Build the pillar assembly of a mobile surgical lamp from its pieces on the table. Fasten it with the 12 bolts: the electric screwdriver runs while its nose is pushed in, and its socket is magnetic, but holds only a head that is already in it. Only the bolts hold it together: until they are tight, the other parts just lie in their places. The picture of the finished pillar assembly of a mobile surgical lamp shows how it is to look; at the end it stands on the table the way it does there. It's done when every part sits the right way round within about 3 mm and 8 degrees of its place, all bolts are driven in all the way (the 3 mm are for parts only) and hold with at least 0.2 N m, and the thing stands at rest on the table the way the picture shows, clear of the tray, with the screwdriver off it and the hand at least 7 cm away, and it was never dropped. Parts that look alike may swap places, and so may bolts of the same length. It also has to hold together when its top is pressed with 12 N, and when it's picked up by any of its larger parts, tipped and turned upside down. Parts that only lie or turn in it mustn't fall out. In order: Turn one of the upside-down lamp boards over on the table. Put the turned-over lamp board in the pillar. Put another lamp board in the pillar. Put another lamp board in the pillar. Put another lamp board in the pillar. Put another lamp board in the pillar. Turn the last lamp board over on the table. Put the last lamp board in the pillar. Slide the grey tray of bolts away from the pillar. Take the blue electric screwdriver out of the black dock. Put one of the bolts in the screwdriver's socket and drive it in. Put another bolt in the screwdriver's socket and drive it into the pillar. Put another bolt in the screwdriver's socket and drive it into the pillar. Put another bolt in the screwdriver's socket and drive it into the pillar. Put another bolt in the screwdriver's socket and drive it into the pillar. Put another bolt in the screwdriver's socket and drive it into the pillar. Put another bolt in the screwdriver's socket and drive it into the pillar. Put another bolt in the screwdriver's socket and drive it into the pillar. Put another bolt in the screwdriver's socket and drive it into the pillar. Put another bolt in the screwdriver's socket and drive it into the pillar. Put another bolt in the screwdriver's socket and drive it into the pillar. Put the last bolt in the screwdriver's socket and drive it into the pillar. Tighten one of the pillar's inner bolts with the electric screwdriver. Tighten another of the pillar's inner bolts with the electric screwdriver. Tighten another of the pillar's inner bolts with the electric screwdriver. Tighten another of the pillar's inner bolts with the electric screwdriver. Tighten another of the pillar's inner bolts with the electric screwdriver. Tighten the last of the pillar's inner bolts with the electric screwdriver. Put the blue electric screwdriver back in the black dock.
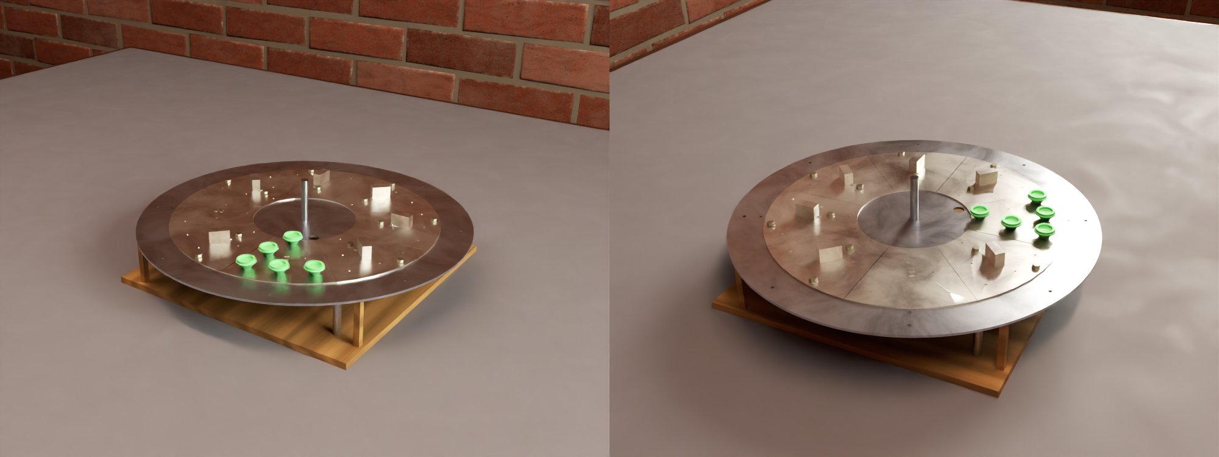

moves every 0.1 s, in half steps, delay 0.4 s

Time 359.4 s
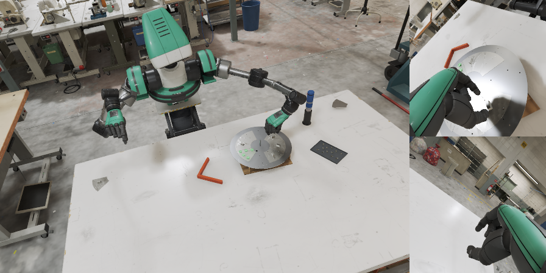C541 R389690474512591460526458413018t515524625i515570625m506544574r490540566l479539559e333723543 L556743525498600500598502520018t515476625i515430626m506457574r490460566l479461559e547706599

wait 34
R491506502502508499500 L496494501498494501500
R477516504504520499500 L491484502498484504500
R460530505510532500500 L487474503497472505500
R443542506513544500500 L480464504494462508500
R433550506514552499500 L475460505492454509500
R430552506514556499500 L473456505490450510500
R430554506516558497500 L473452505490448510500
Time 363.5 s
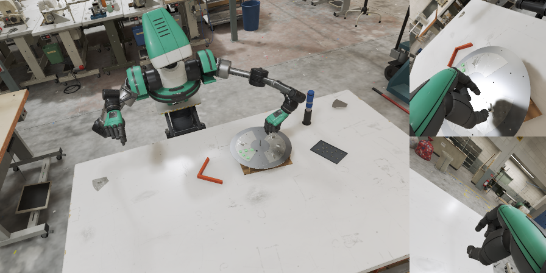C541 R384694474508592462514461409018t515524625i515570625m506544574r490540566l479539559e331724544 L554740525496600498595504531018t515476625i515430626m506457574r490460566l479461559e549706604

R430556506516560497500 L471450503489448512500
R430560509516560497500 L470448504489448512500
R430562509515560496500e478492518 L470450504489448509500
R431568508513558494500e455460527 L468450503488448507500
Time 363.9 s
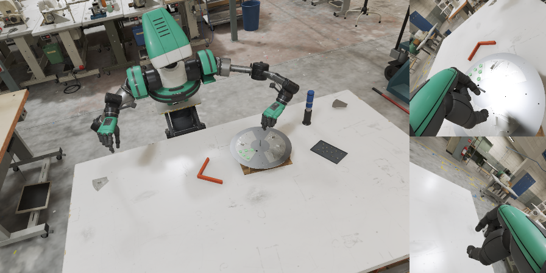C541 R371703476497595470481470407018t515524625i515570625m506544574r490540566l479539559e328725548 L549732525492599491581512558018t515476625i515430626m506457574r490460566l479461559e552705616

R430572509511558491500e443440532 L468450503487448506500
R430574509511558488500e453448528 L468450503487448506500
R430576506511556488500e471466521 L470452501487448506500
R434578505510552490500 L470452501487448506500e490474535
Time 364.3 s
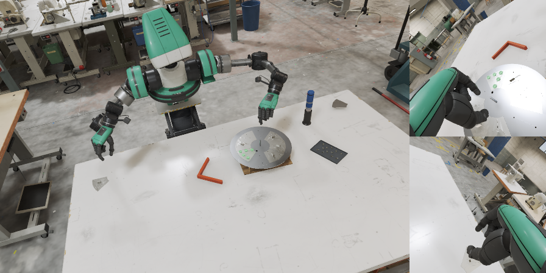C541 R356717478491598483441481421018t515524625i515570625m506544574r490540566l479539559e325725551 L543721525491598480552521583018t515476625i515430626m506457574r490460566l479461559e553697633

R435582507507548489500e490506516 L467454504485450504500
R441580507505542491500 L468456503487452503500
R448568506505536493500 L473456502488456502500
R467562504505524496500 L478468502490464503500
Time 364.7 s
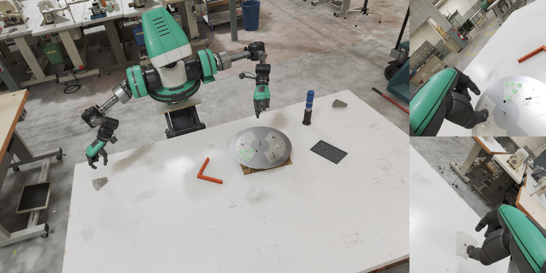C541 R341733480494600494413492451018t515524625i515570625m506544574r490540566l479539559e316715557 L537711525498595469516531594018t515476625i515430626m506457574r490460566l479461559e551688644

R484548500503512497500 L484474500491472502500
R494530499 L492484499496484501500
R498512501500502500500
L501498502500498500500
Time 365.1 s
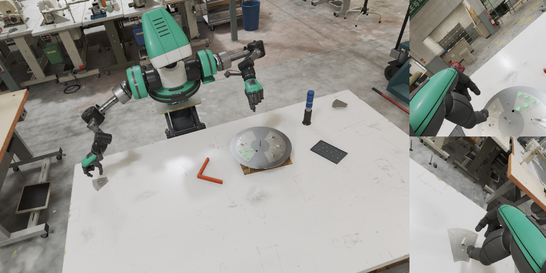C541 R330750481499600499402499479018t515524625i515570625m506544574r490540566l479539559e314717560 L531702526508592461485540591018t515476625i515430626m506457574r490460566l479461559e550686646

hold
hold
hold
hold
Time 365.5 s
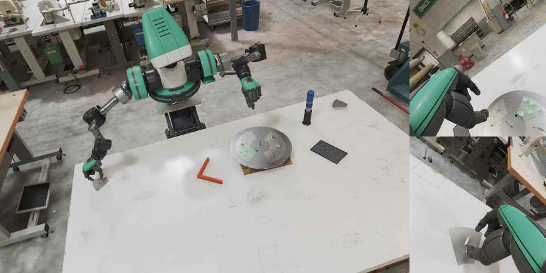C541 R328755481500600500402500483018t515524625i515570625m506544574r490540566l479539559e315720561 L529699526511591459475542587018t515476625i515430626m506457574r490460566l479461559e552689642

hold
R500498500
hold
hold
R500500500
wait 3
R500506500
R500522503
R498534504500498500500
R498532504
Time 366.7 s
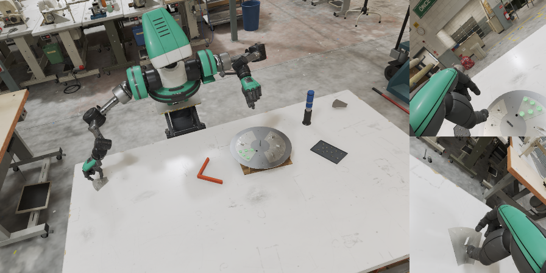C541 R328755481500600500402500482018t515524625i515570625m506544574r490540566l479539559e315720561 L529699526511591460475542587018t515476625i515430626m506457574r490460566l479461559e552689642

R498522501
R500510500
hold
hold
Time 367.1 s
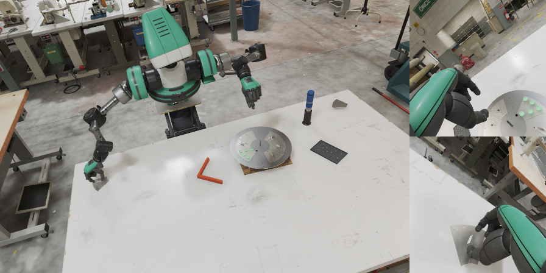C541 R328760482500600500402500482018t515524625i515570625m506544574r490540566l479539559e315721562 L529699526511591460475542587018t515476625i515430626m506457574r490460566l479461559e552689642

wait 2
Rt500504500i501496500
Rt500505500i500495500
Rt500505500
Rt500505500i500496500
Rt500505500i501495500
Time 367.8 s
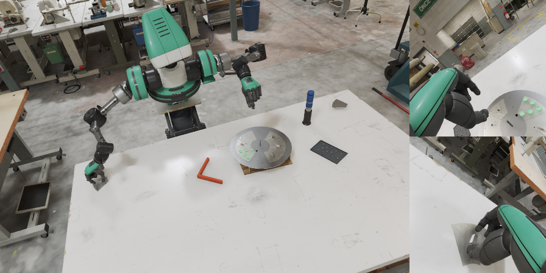C541 R328762482500600500402500482017t515524625i515569625m506544574r490540566l479539559e315721563 L529699526511591460475542587018t515476625i515430626m506457574r490460566l479461559e552689642

Rt500506499
Rt500506499i501495500
Rt500501499i500496500
Rt500504499i500497499
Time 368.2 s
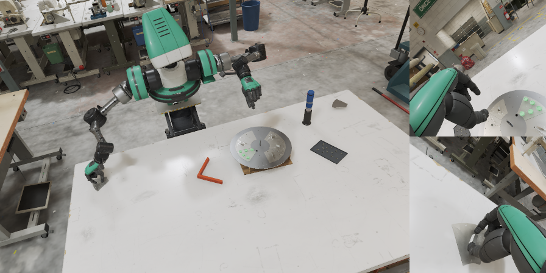C541 R328762482500600500402500482010t515529625i515564625m506544574r490540566l479539559e315721563 L529699526511591460475542587018t515476625i515430626m506457574r490460566l479461559e552689642

Rt501509498i501494498m500500498r500501498l500500498
Rt501514496i501490496m500500497r500500497
Rm500500497r500500497l500500497
Ri502490497m500500497r500500497
Rm500500497r500500497l501501497
Rm500500497r500500497
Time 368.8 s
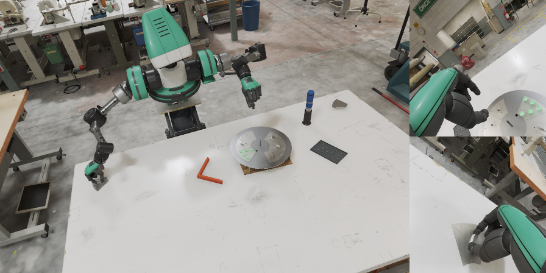C541 R328762482500600500402500482006t515531625i516560625m506544574r490540565l479539559e315721563 L529699526511591460475542587018t515476625i515430626m506457574r490460566l479461559e552689642

Rm500500497r500501497l500500498
Rm500500497r500501497l500500498
Rm500500497
Rm500500497r500501498l500501498
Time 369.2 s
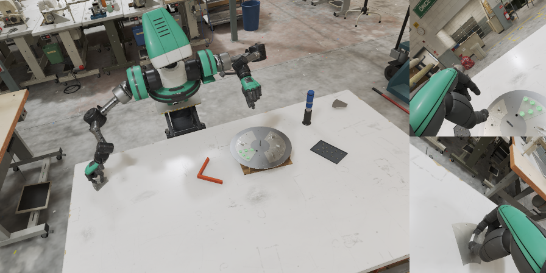C541 R328762482500600500402500482005t515532624i516560625m507544569r490540561l479539555e315721563 L529699526511591460475542587018t515476625i515430626m506457574r490460566l479461559e552689642

hold
Rm500501498
R500494500r500501499l500501499
R500472500
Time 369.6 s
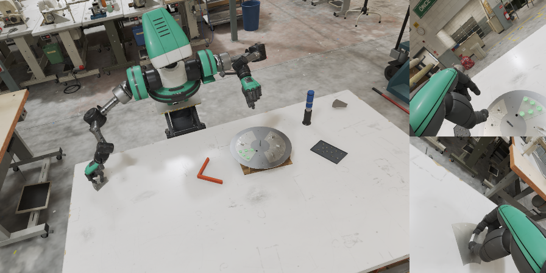C541 R328762482500600500402500482005t515532624i516560625m507544566r490541558l479540553e315721563 L529699526511591460475542587018t515476625i515430626m506457574r490460566l479461559e552689642

R507446499500498500500i501489496
R522422495500492500500l500501500e502480483
R539414491500486500500e501460473
R554420487500484500500e500440466
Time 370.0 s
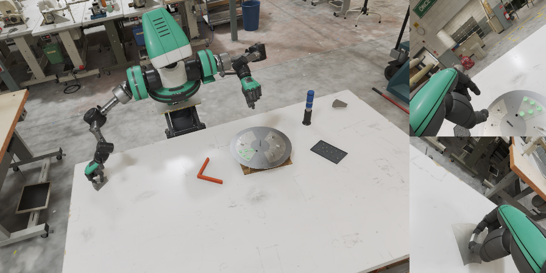C541 R328760482500600500402500482005t515532624i516560625m507545563r490542556l479541551e315721562 L529699526511591460475542587018t515476625i515430626m506457574r490460566l479461559e552689642

R561434486500484500500e502434465
R575454484500482500500e514446460
R593472480499480498500e527464454
R602486476499480498500e539478450
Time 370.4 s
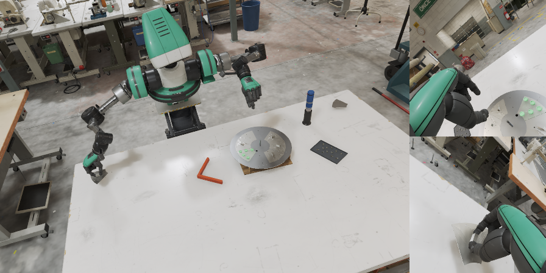C541 R334745480500600500403500475005t515532624i516560625m507545563r490543556l478542551e315716559 L529699526511591460475542587018t515476625i515430626m506457574r490460566l479461559e552689642

R605494476500480497500e548488448
R606496475500480497500e553494448
R607498476499480498500
R610498476500478500500t501511497e564502452
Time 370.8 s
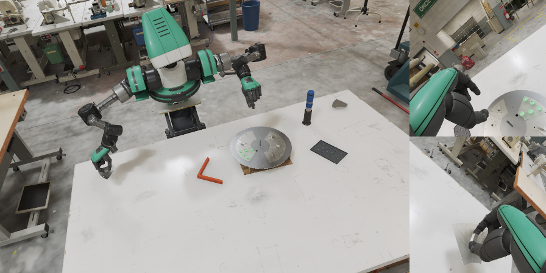C541 R352736476500600500408499462005t515532624i516560625m507545563r490543556l478542551e318705550 L529699526511591460475542587018t515476625i515430626m506457574r490460566l479461559e552689642

R610500476500478500500
R609498475499478498500
R610498476499478498500
R610498476499478498500
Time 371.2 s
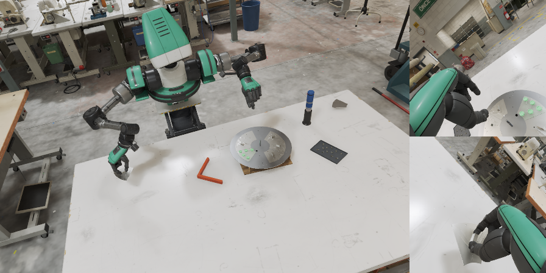C541 R375736471500600500414500449005t515532624i516560625m507545563r490543556l478542551e330704539 L529699526511591460475542587018t515476625i515430626m506457574r490460566l479461559e552689642

R610498476499478498500e581492472
R609496475497478500500
R607496476497478500500
R601500478499478498500
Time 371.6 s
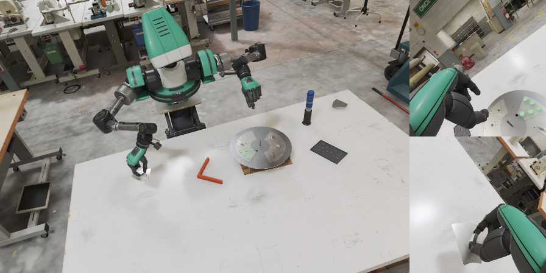C541 R399736466500600500424500435005t515532624i516560625m507545563r490543556l478542551e346704529 L529699526511591460475542587018t515476625i515430626m506457574r490460566l479461559e552689642

R591500479499480498500
R571500483499484498500
R554498487499488498500
R530498493499492498500
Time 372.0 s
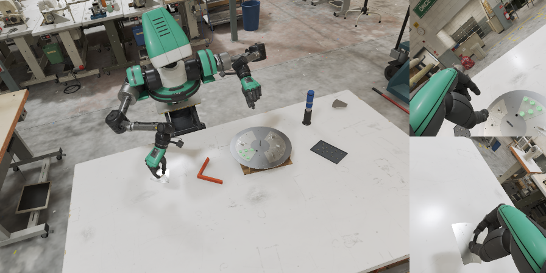C541 R425735460500600500437500422005t515532624i516560625m507545563r490543556l478542551e368702524 L529699526511591460475542587018t515476625i515430626m506457574r490460566l479461559e552689642

hold
hold
hold
hold
